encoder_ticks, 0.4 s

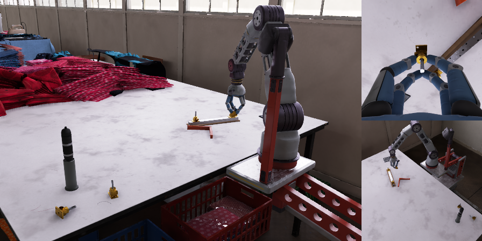R joints 27 23 114 -4 43 -44, 742 -233 94, -2 -5 -100, 94 33 -3, 16, tips 18 -16 146, 18 16 146, -18 6 145, -18 -5 145. Torso joints 297. Base. Camera -363 1163 635, 70 -63 -33, -66 -75 2
2358,2307,3350,2005,2532,1553,16,18,-16,146,18,16,146,-18,6,145,-18,-5,145,297,0,0,2048

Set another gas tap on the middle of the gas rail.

2296,2337,3280,1948,2580,1845,2,18,-6,143,18,4,142,-18,-4,141,-18,6,140,297,0,0,2048
